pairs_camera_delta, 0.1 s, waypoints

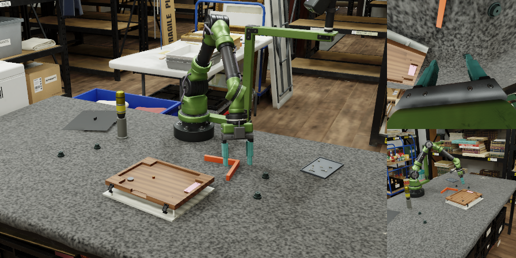R 141 104 1476, 3 99 10, 99 -5 13, 67. Camera 731, 1 -93 -36

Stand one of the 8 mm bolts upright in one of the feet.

position x=+43 y=-8 z=+19 rotation rx=+10.3 ry=+13.2 rz=+5.1
